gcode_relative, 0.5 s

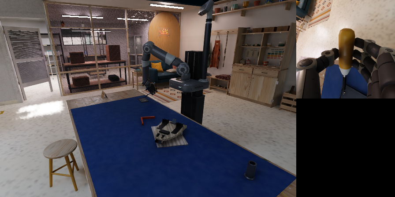R 89 -498 102, -64 -49 -59, -8 81 -59, 28, tips 0 -26 175, 30 26 177, 0 26 178, -30 26 178. Base. Camera 1134 1188 690, -47 -82 -33, -86 50 -2

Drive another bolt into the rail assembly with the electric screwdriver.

G91 G1 X-0.4 Y-0.1 Z-3.8 A0.0 B-0.3 C0.0 S13.6
